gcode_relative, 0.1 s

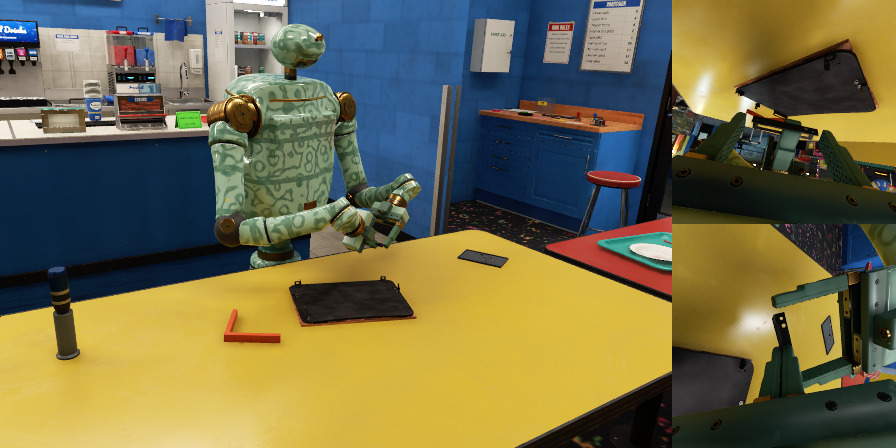R 398 -5 125, -2 80 -60, 0 60 80, 0. L 389 10 131, 0 -79 -62, 100 0 -1, 87. Base. Camera 1239 -1279 661, -58 76 -30, 79 62 3

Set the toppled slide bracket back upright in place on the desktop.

T2 G91 G1 X-0.4 Y2.4 Z2.2
